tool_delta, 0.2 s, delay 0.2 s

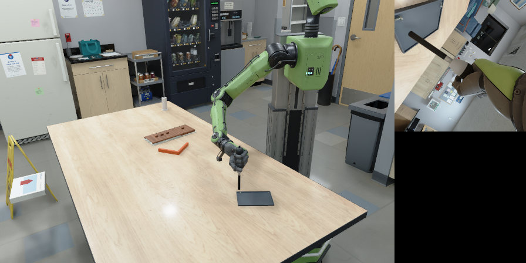R 128 606 1034, -28 2 -96, 96 2 -28, 0, tips 35 64 103, 20 38 67, 5 37 66, -10 35 60. Base. Camera 778, -2 40 92, 100 4 0

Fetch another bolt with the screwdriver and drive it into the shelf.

R516500500506502500500t500501499i501507492m500510493r499509493 B500500500
